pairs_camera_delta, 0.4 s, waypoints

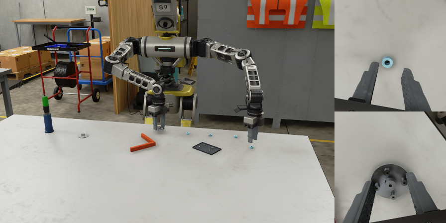R -43 76 1788, 0 94 33, 68 -24 69, 47. L 403 128 1588, 2 94 33, 67 -25 69, 34. Base. Camera 697, -1 -94 -33

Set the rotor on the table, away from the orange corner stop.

R: position x=+2 y=+17 z=+7 rotation rx=-0.1 ry=-0.7 rz=-0.3 grip=-5 | L: position x=+0 y=+0 z=+0 | base forward=+0 left=+0 turn_left=+0.0
